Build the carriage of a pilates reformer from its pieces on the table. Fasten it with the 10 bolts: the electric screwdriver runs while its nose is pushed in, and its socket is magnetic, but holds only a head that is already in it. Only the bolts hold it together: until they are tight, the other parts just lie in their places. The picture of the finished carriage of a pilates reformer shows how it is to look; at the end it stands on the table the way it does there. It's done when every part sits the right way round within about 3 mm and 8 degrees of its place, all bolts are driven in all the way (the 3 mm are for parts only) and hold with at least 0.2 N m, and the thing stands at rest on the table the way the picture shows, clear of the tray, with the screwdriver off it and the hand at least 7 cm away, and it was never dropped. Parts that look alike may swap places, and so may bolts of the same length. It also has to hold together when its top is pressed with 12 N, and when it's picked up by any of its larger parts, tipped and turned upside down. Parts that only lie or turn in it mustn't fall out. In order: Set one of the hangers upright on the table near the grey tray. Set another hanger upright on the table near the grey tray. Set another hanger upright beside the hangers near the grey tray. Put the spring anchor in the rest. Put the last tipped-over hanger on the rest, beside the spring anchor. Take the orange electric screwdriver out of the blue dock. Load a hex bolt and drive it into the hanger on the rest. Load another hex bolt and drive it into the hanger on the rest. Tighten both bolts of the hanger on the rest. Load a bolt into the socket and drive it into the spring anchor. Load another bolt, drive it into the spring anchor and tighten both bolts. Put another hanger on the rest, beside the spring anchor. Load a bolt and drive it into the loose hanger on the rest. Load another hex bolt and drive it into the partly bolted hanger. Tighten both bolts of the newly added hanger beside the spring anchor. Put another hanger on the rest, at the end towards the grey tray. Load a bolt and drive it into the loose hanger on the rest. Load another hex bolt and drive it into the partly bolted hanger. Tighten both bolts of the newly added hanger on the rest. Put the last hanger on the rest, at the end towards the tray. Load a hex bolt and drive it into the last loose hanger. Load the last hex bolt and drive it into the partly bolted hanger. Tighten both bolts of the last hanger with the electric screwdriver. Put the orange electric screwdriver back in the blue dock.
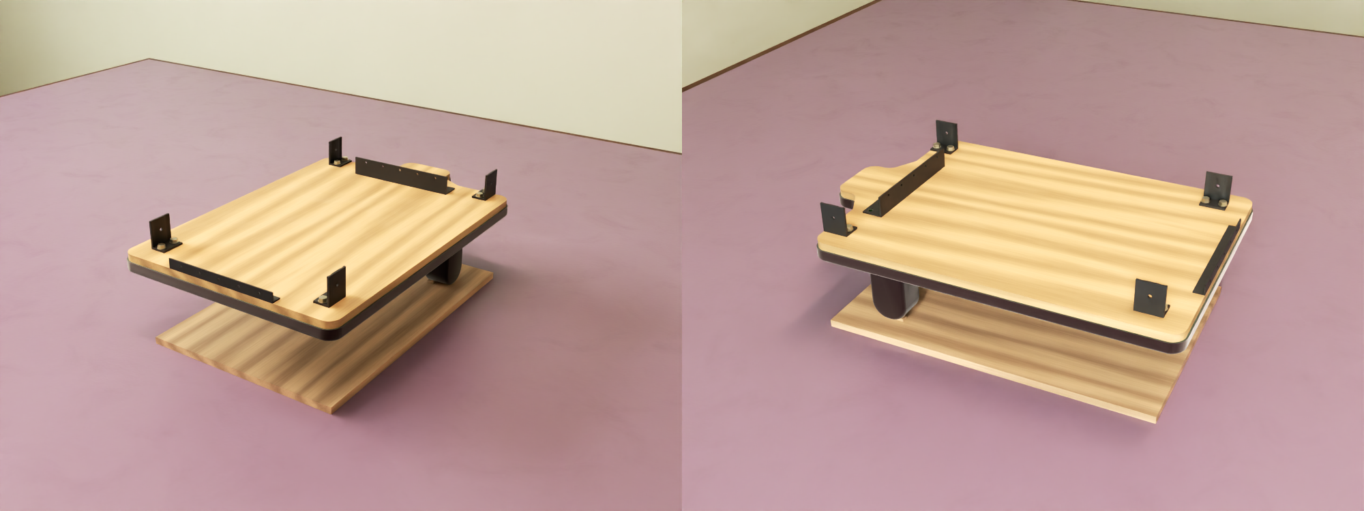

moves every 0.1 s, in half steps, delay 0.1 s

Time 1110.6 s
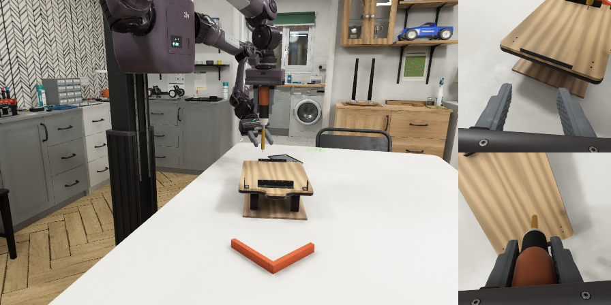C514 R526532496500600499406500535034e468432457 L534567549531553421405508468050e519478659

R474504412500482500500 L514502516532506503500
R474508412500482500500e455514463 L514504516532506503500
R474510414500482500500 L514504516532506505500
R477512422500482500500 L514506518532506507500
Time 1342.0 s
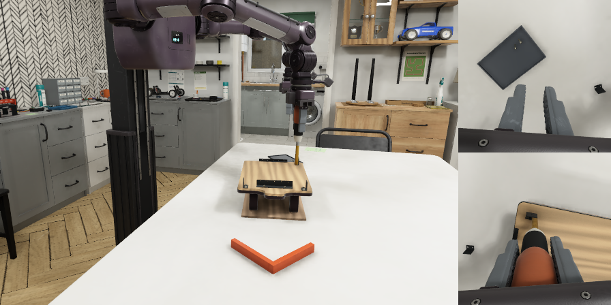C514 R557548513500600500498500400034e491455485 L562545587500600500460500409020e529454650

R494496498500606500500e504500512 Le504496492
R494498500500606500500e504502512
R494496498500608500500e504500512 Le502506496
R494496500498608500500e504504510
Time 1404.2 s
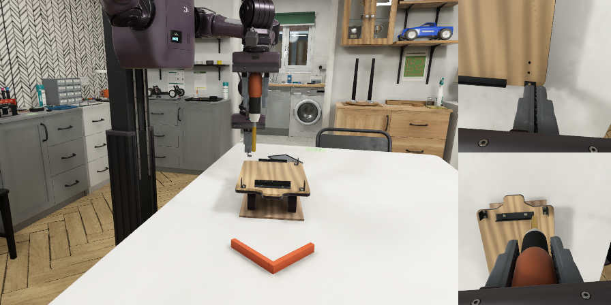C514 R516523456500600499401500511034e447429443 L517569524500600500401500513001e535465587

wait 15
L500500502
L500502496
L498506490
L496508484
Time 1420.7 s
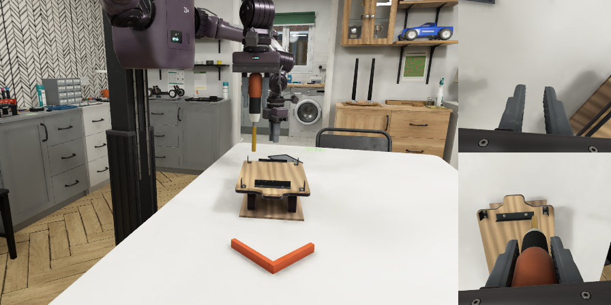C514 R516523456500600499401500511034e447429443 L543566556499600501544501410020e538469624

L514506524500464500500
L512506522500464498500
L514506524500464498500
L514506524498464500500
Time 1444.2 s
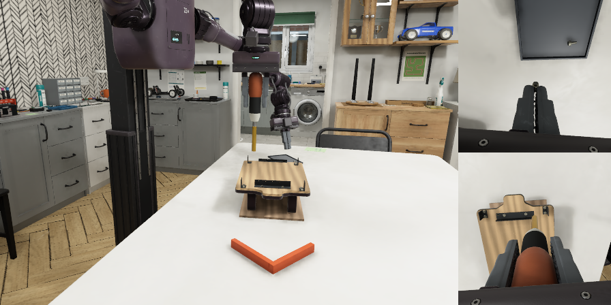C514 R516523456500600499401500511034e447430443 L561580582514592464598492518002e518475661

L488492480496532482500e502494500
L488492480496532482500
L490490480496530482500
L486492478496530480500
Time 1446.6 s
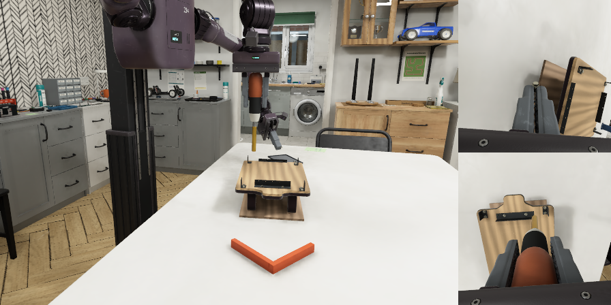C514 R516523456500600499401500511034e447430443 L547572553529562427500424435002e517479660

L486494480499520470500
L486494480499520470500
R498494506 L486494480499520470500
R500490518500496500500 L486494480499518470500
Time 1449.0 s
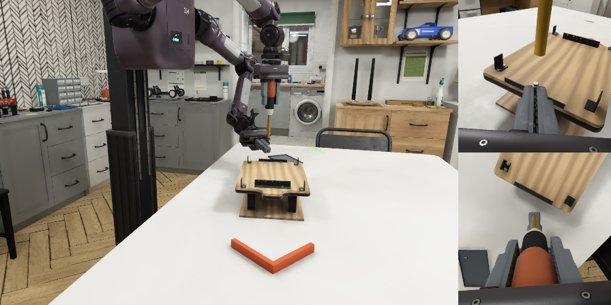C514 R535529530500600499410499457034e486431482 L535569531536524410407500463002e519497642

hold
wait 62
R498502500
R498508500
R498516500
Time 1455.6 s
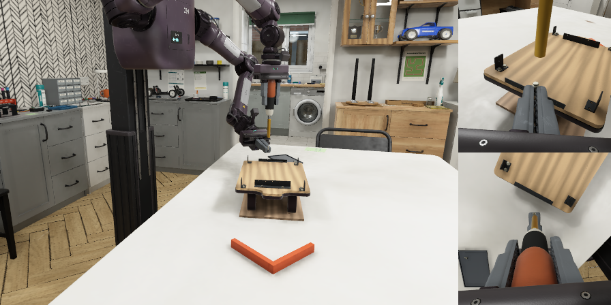C514 R535530530500600499410499457034e486432482 L535569531536524410407500463002e519497642

R498522500
R498524500
R496522500e506510506
R496516500
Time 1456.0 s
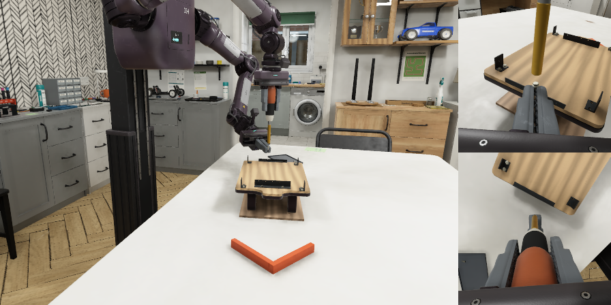C514 R535535531500600499410499457034e487434482 L535569531536524410407500463002e519497642

R496506500
R496500500
hold
hold
hold
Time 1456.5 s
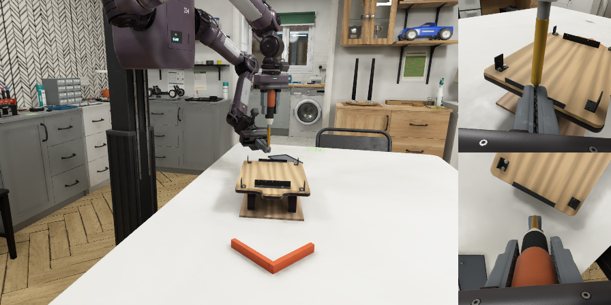C514 R535537531500600499410499457034e488435483 L535569531536524410407500463002e519497642

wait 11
R496502500
R496504500
hold
R498500498500514498500
R496498498500558498500
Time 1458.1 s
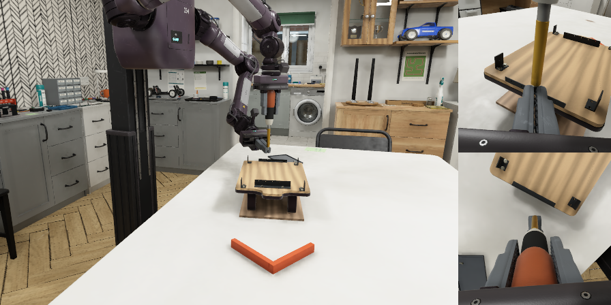C514 R535537531500600499409499458034e488436483 L535569531536524410407500463002e519497642

R496498498500598498500
R496500500500612500500e504532492
R496498500500616500500e502514500
R496498500500616500500e502508500
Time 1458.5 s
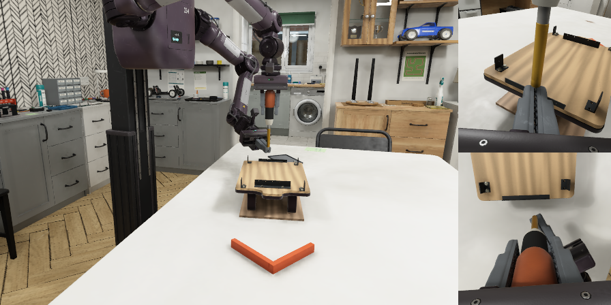C514 R535538531499600498404500529034e488441481 L535569531536524410407500463001e519497642

R496496500500596500500e500496504
R498498498500532500500 Le506496494
R498498498500480498500
R498496498500476498500
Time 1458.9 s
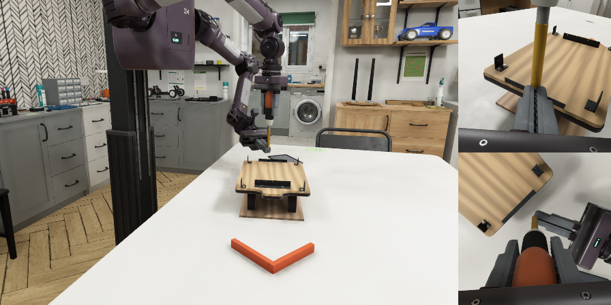C514 R535538531499600499427500569034e488440481 L535569531536524410407500463001e520496641

hold
hold
hold
hold
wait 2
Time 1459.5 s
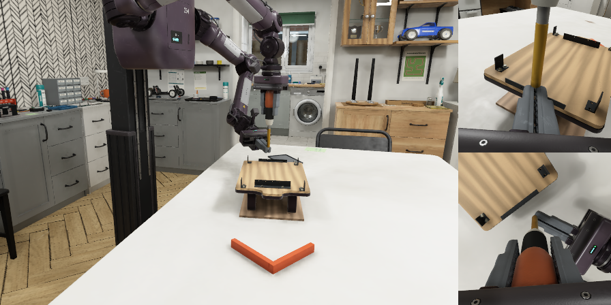C514 R535538531499600499422500563034e488439481 L535569531536524410407500463002e520496641

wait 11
L498498498500500500514
L498498498500500500510
hold
hold
hold
hold
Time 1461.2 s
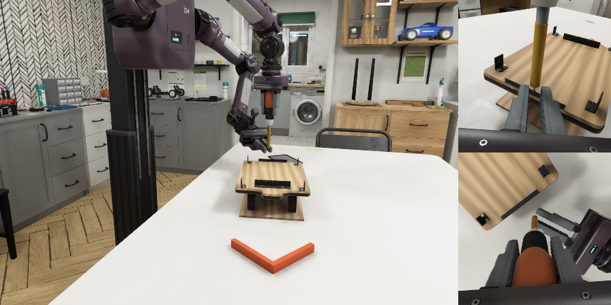C514 R535538531499600499422500563034e488439481 L535569531536524410407499463012e520496641

hold
hold
hold
hold
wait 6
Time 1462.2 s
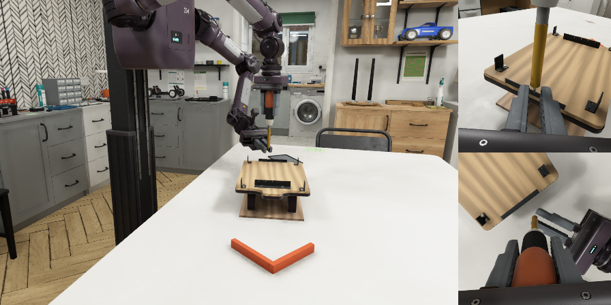C514 R535538531499600499422500563034e488439481 L535569531536524410407499463012e520496641

hold
hold
hold
hold
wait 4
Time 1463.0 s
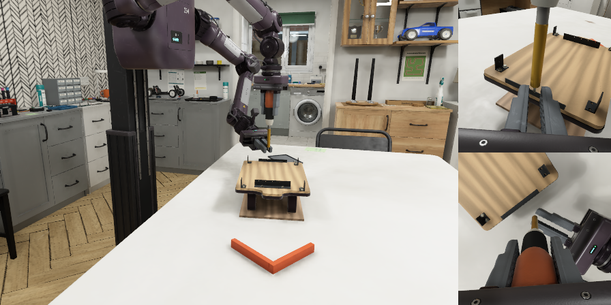C514 R535538531499600499422500563034e488439481 L535569531536524410407499463012e520496641

hold
hold
hold
hold
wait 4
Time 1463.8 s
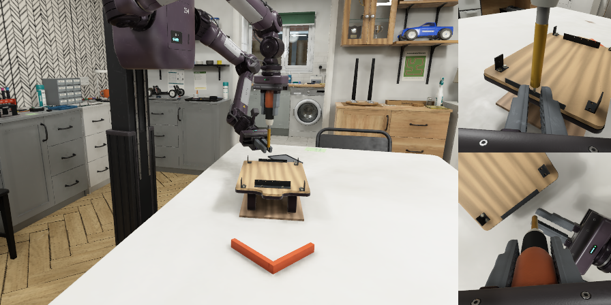C514 R535538531499600499422500563034e488439481 L535569531536524410407499463012e520496641

hold
hold
hold
hold
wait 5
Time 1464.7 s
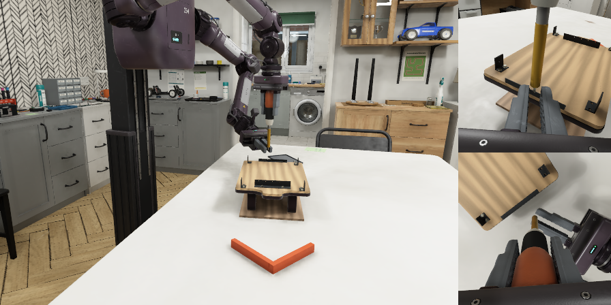C514 R535538531499600499422500563034e488439481 L535569531536524410407499463012e520496641

hold
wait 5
L496498500
L496500502
L494500506
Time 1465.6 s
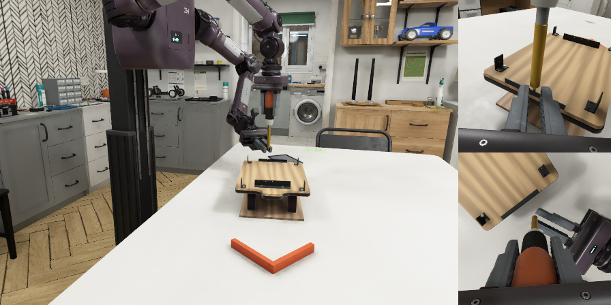C514 R535538531499600499422500563034e488439481 L535569531536524410407499463012e520496641

L492498514
R496494498500498500500 L488496522
R494486496500492500500 L485492532
R490480494500486500500 L481488540500500502508
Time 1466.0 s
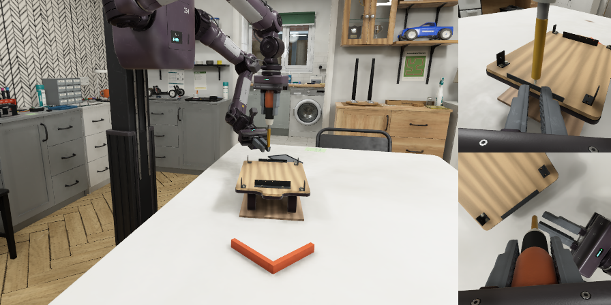C514 R535537531499600499421500562034e488439481 L533569535536524410407499463012e519496644

R484478488500480500500 L481482542500498506500
R480478482500476500500 L483476538500496512500
R474482474500474500500e484478478 L488472524498494520500
R469490471500472500500 L494468512496492526500
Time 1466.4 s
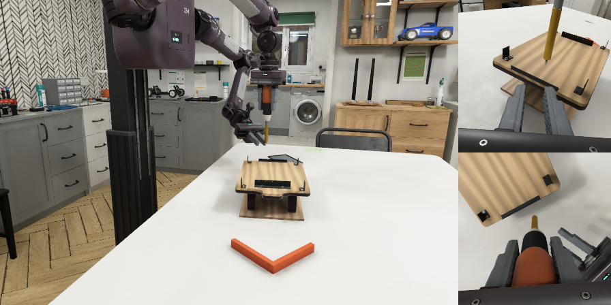C514 R531533527499600498411500546034e485434477 L530564544536527411409490460020e517489653

R467500469502470500500 L498466506497492530500
R465510469500470500500 L500464504497492534500
R472514473500472500500 L500466504497490534500
R476518478500474500500 L500466504497488532500
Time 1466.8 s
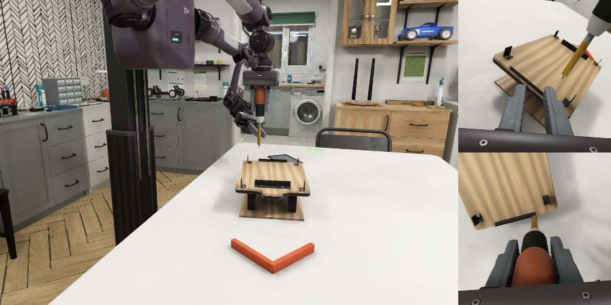C514 R525535521500600499403500525034e481433470 L530557545535533412417467455020e516482660

R482516484500480500500 L504466504499488532500
R488512490500486500500 L504468504499488534500
R494508494500492500500 L502466504497486534500
Re502498504 L502466506497486532500
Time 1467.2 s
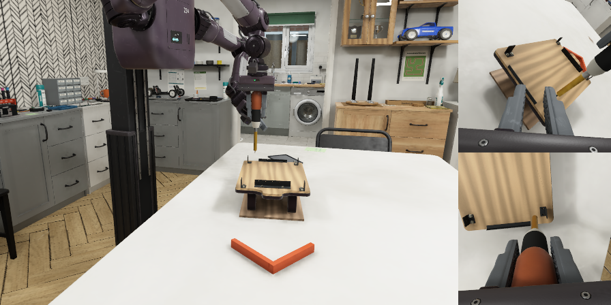C514 R522538518500600499401500513034e480434469 L531549546534540415433447448020e514475665

R498498500 L504466506499486530500
L504468508499486532500
L504470508499486532500
L506470508499484530500
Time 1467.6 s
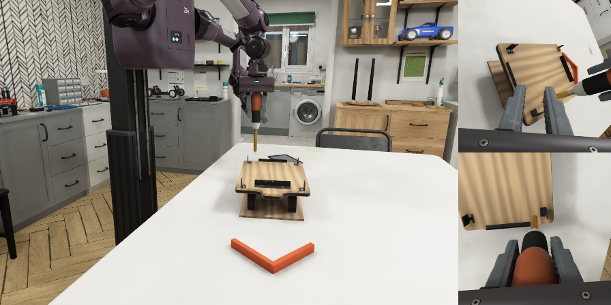C514 R522538518500600499401500513034e480433469 L533543548532547418454432443020e511469669

L508472510499482530500
L508470510499482530500
L508470512499482530500
R496498498500498498500 L510472512499482530500
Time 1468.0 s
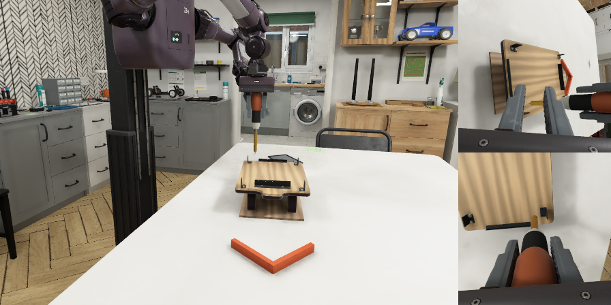C514 R522538518500600499401500513034e480433469 L535536551532554422480423439020e507464673

L512472514499482530500
R498496500500500500500 L514472514499482530500
R498496500 L514474516499480530500
L516476518499480530500
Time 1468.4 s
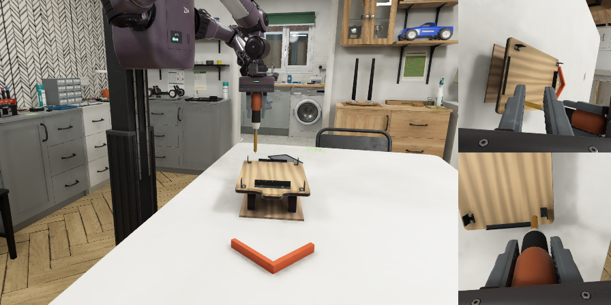C514 R522538518500600499401500513034e480433469 L539531554530560426507421439020e504460675

L516478518498480528500
L516480520500478528500
L518482520500478528500
L520486522500476528500
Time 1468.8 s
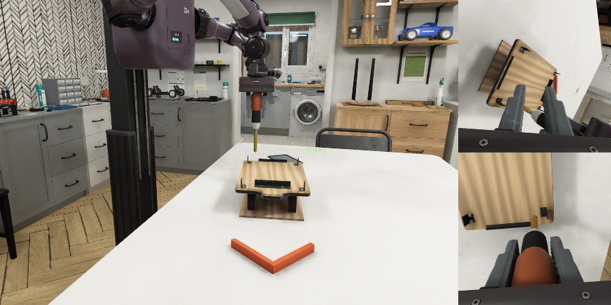C514 R522539518500600499401500513034e480433469 L543527559528566430533425443020e502458677

L520488522500476526500
L520490522500478526500
L522492524500476526500
L522496524500476526500
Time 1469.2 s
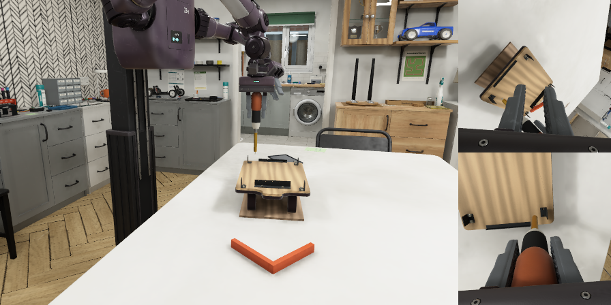C514 R522539518500600499401500513034e480433469 L548525563526571434555433450020e501457677

L522500524500476524500
L520502524500474524500
L520504524500474524500
L522504522502474524500
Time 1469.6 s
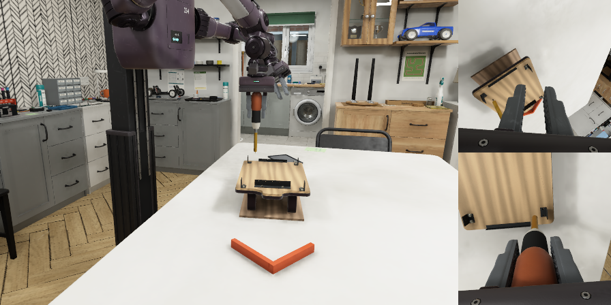C514 R522539518500600499401500513034e480433469 L554525570524576440577447465020e502457677

L522508520502474524500
L520512520500474522500
L520514520500474522500
L520516522502472522500
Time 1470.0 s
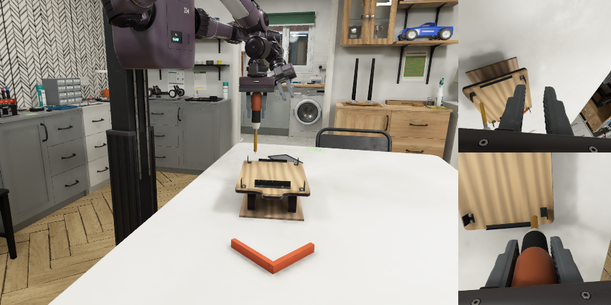C514 R522539518500600499401500513034e480433469 L559528574521581445591463481020e505457675

L518518522504472522500
L516520520502472520500
L516522520502470520500
L514524518502470520500e522498486
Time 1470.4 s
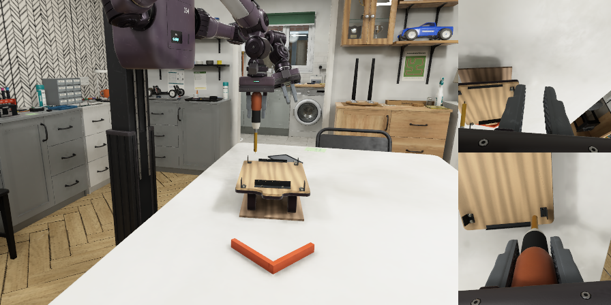C514 R522539518500600499401500513034e480433469 L564533579519585451598479502020e508458673

L512524516504472518500
L514524516504472518500
L512528518502470518500
L512528518502468518500
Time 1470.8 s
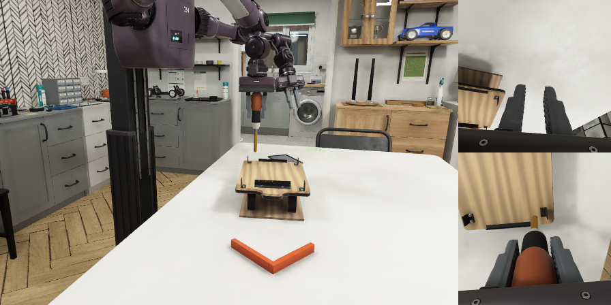C514 R522539518500600499401500513034e480433469 L568539583517589457597493524020e511458670

L510528514504470518500
L510528512504470516500
L508530514504468516500
L508530514504468516500
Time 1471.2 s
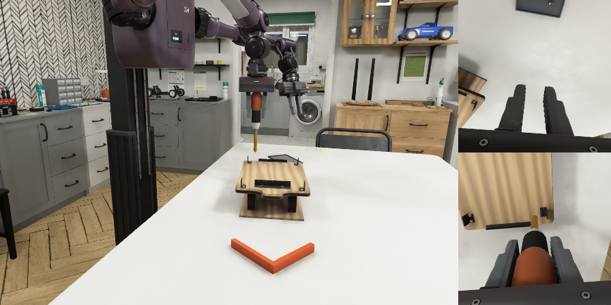C514 R522539518500600499401500513034e480433469 L570546586514592463588505546020e515460667

L508530512506468514500
L506530512506468514500e522504478
L504530510504468514500
L506530508504468512500
